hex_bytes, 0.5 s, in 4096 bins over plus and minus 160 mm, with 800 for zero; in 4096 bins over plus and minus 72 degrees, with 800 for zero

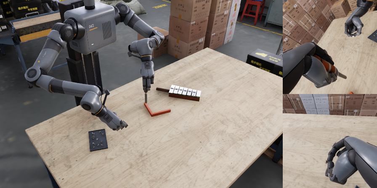R -102 856 908, 38 78 51, 60 21 -77, 0, tips 18 40 107, 25 53 108, 6 44 66, -13 42 58. L 18 740 1080, 1 100 0, -14 0 99, 21, tips 17 -28 123, 25 -66 124, 6 -66 123, -14 -43 56. Base. Camera 991, 0 59 81, 100 1 0

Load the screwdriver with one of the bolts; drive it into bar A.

BCC8A0B30A39AEB81AFFF8008008008008008008008008008017FA80C800800800800800800EE4800800800800800800800800800800800800800800800
